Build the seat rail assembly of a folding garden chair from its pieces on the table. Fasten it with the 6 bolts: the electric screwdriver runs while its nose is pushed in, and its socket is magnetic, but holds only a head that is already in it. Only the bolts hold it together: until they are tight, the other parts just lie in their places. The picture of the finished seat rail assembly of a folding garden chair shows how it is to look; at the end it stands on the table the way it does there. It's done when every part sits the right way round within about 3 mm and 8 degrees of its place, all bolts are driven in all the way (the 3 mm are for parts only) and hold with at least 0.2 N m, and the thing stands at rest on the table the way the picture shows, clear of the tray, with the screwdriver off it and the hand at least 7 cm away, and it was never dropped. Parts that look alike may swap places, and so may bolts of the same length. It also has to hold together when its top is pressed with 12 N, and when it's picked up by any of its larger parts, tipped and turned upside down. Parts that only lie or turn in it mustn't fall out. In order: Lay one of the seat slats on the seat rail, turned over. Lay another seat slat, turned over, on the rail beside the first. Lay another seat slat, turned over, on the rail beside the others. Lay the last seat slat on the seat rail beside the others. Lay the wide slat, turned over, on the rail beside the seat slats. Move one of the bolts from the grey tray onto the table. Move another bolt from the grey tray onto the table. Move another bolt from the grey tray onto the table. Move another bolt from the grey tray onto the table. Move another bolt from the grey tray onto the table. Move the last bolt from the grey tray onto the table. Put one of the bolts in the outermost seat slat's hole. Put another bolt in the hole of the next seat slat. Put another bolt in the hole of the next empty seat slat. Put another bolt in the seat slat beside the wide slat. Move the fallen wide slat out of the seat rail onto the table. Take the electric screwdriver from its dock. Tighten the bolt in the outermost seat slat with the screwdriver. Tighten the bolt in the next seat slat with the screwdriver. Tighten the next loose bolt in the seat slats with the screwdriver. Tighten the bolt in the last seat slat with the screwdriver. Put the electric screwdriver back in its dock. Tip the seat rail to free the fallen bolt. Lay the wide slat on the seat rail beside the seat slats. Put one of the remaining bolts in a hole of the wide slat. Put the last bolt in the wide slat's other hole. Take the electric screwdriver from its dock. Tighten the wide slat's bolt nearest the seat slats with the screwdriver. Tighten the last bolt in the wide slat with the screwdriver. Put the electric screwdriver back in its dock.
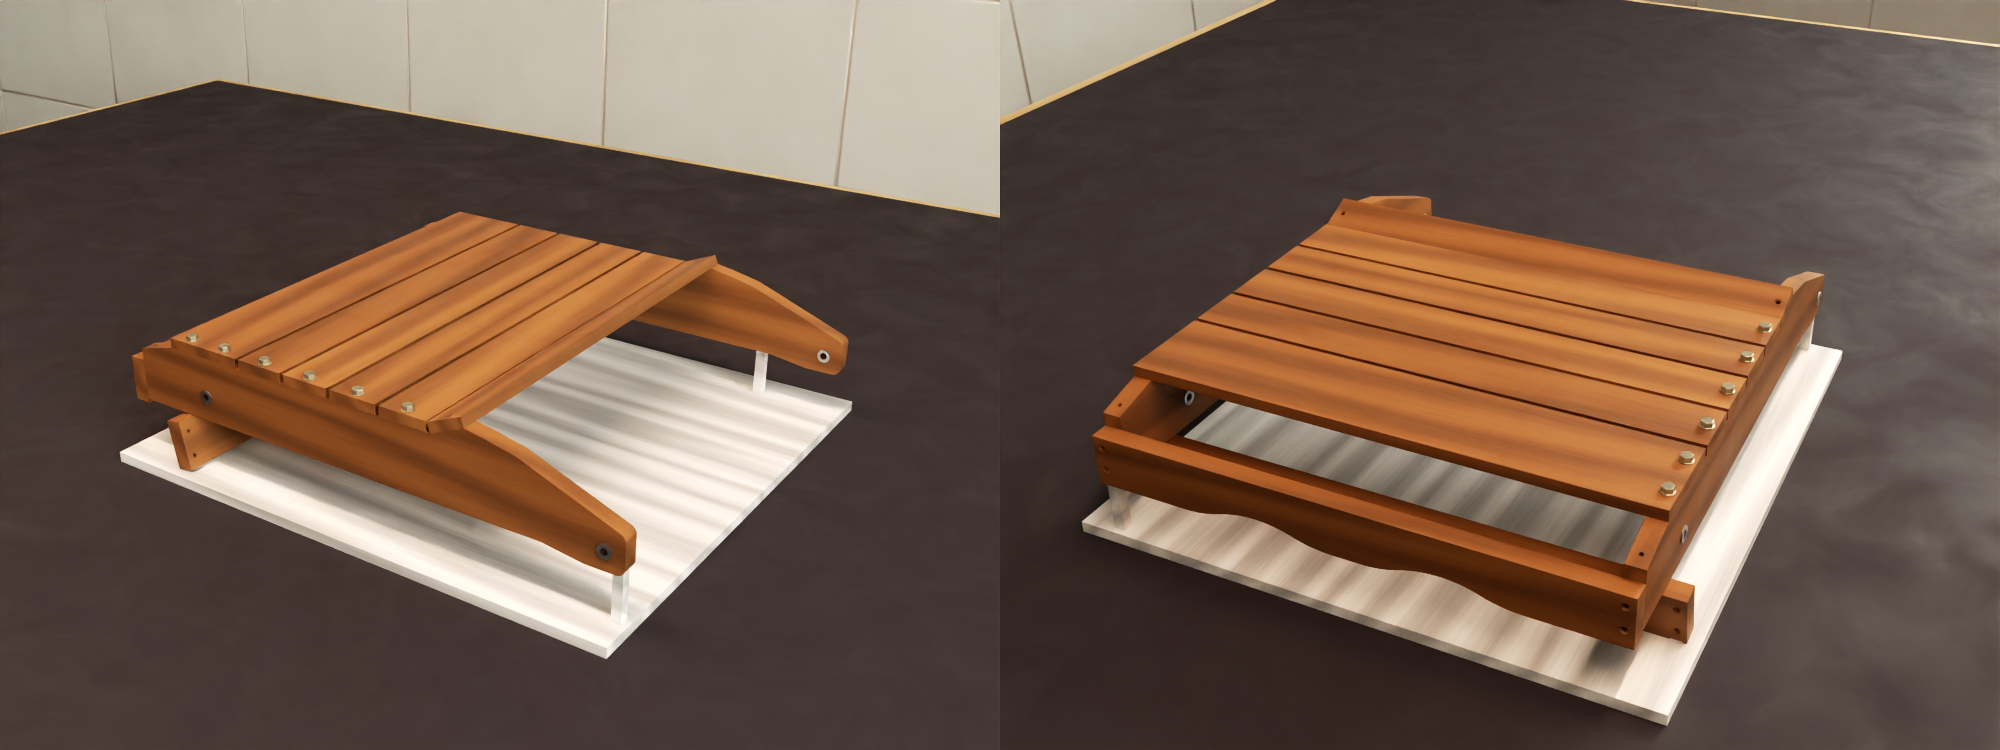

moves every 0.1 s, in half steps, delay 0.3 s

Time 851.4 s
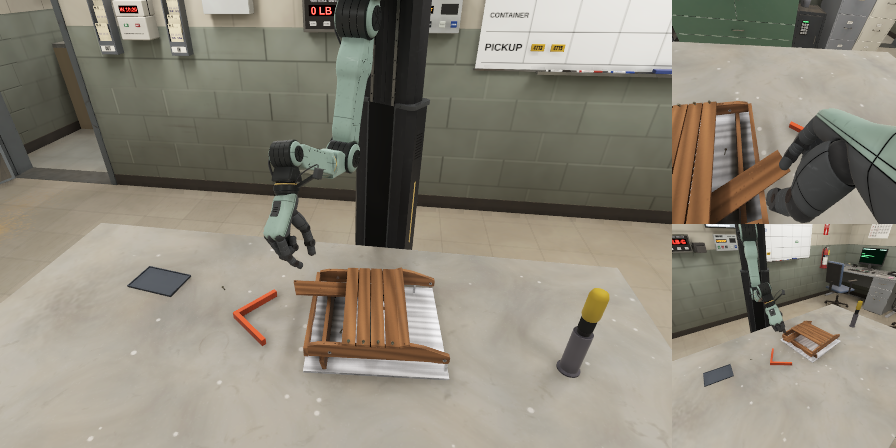C532 R479657463546589495441526423016t519531649i520581650m508552590r487548580e505631563

R488508511499542469500
R490508512499540469500
R489508514499540469500
R490506512499542469500
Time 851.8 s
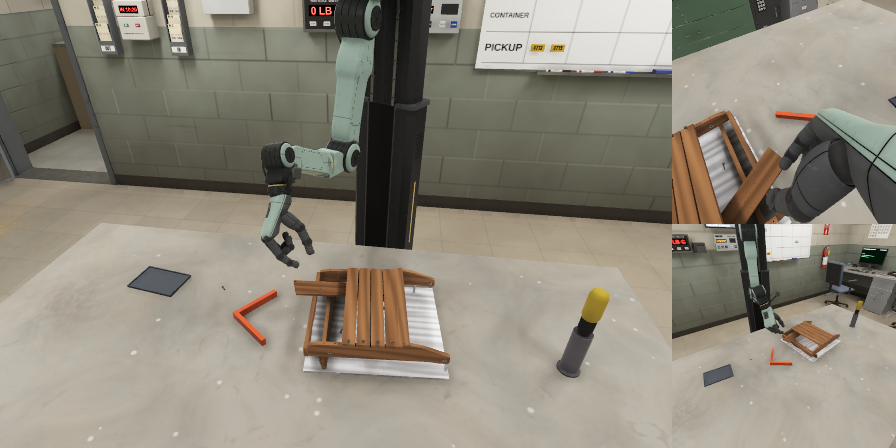C532 R476658465563573474427545448016t519531649i520581650m508552590r487548580e505632567

R493506512501542467500
R493506512502542468500
R493506512501542470500
R493508512499542469500
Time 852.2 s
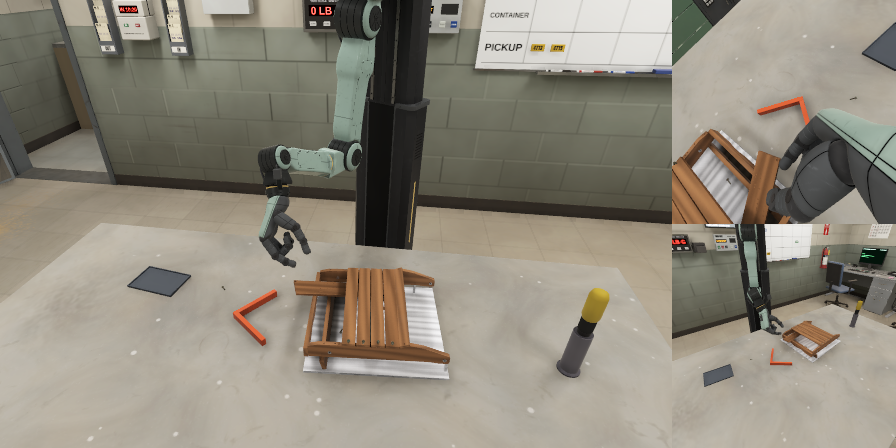C532 R474659467568557453428563472016t519531649i520581650m508552590r487548580e507633572

R493506512499540469500
R493506512499540469500
R495508509499540469500
R499520504501538470500
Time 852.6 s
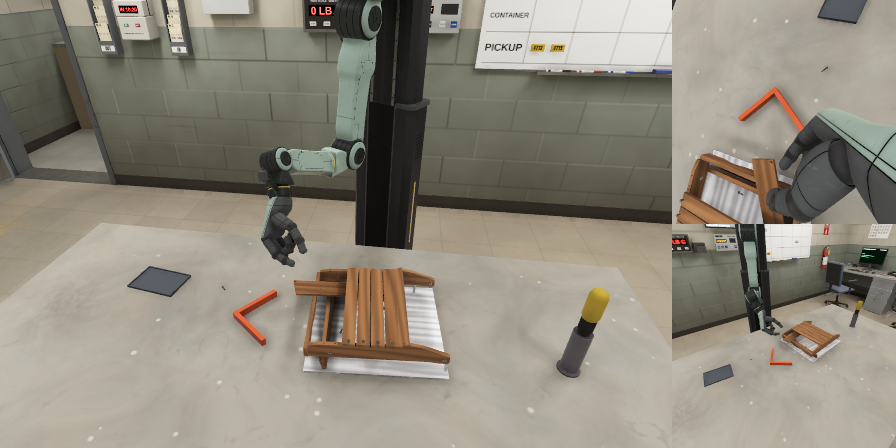C532 R473659468560541431440580494016t519531649i520581650m508552590r487548580e510634577

R504530498500532474500
R510542490501518486500
R512546484501508496500
R508538486
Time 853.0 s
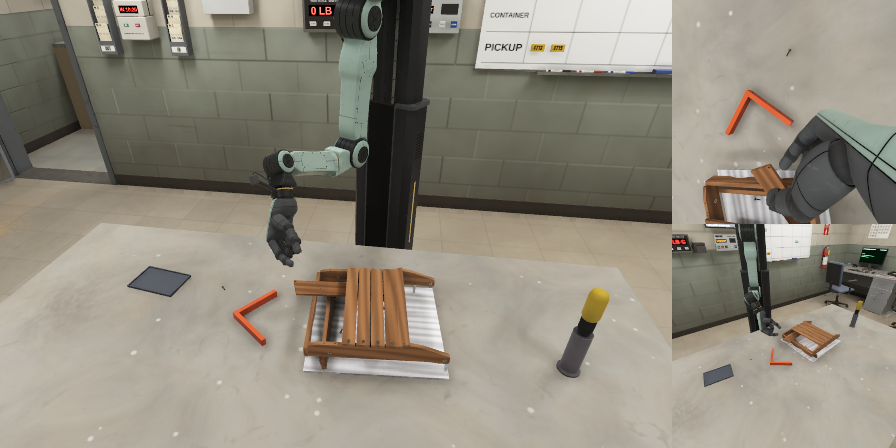C532 R471660469547529417458591508016t519531649i520581650m508552590r487548580e513634582

R506524492
R502510497
hold
R500500500
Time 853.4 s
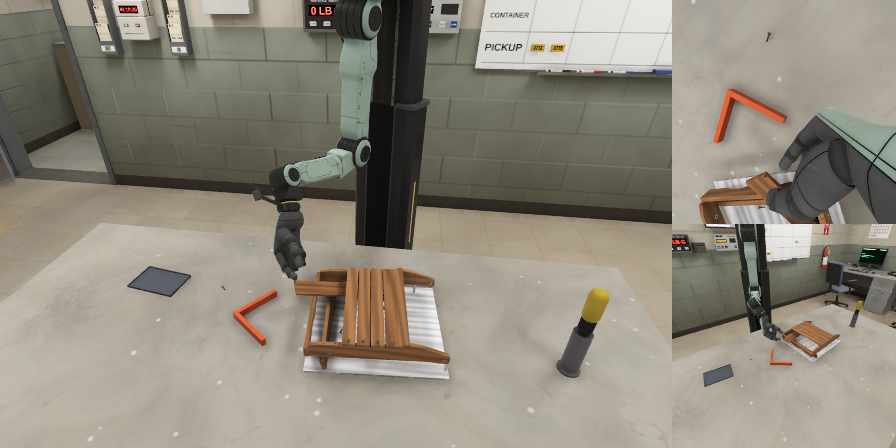C532 R473670466538525411469594513016t519531649i520581650m508552590r487548580e514634583

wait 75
R501500498
R502502494
R504502488500498500500
R507504482
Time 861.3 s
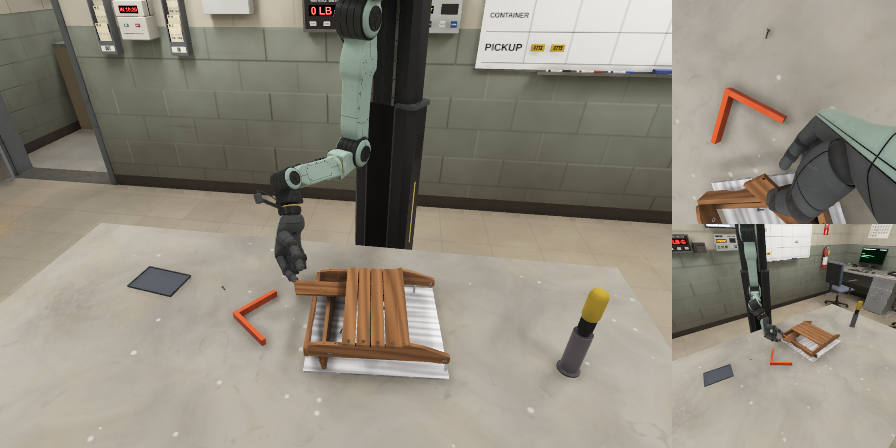C532 R473672466538526411468594513016t519531649i520581650m508552590r487548580e514634583

R506506479
R509506479499498502500
R509506479
R506506479
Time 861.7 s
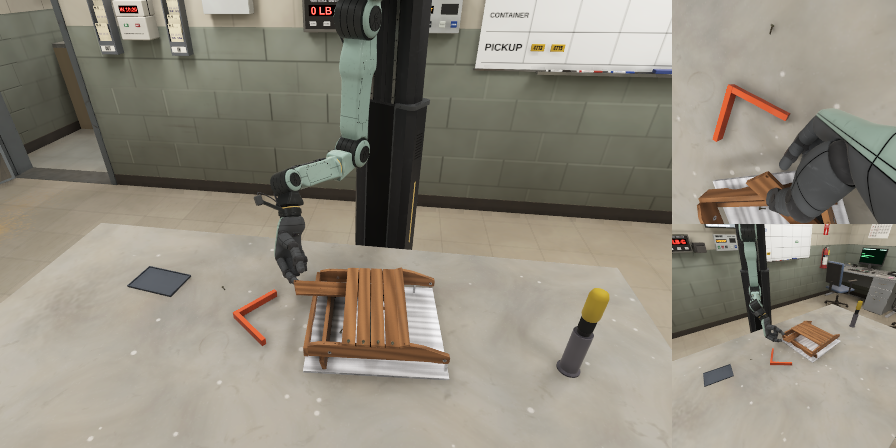C532 R474672463539525412468594513016t519531649i520581650m508552590r487548580e513634581

R505504481
R505504484
R505504491
R501500496
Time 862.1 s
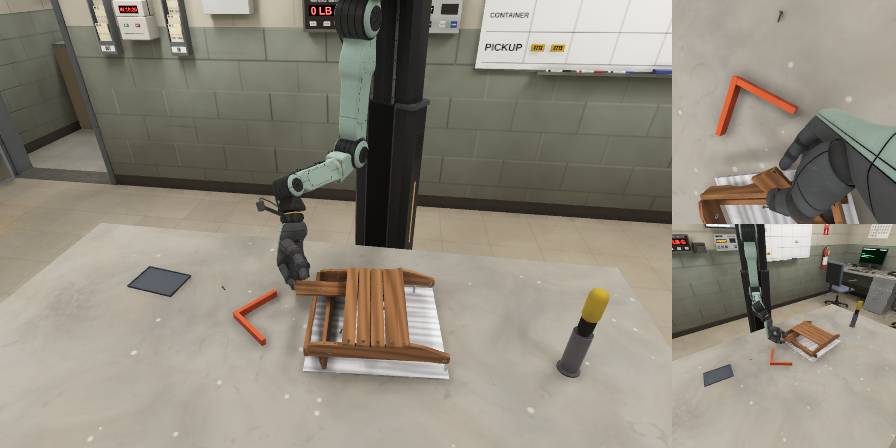C532 R476673459540525412468594512016t519531649i520581650m508552590r487548580e512634579

hold
R500500500500498500500
hold
hold
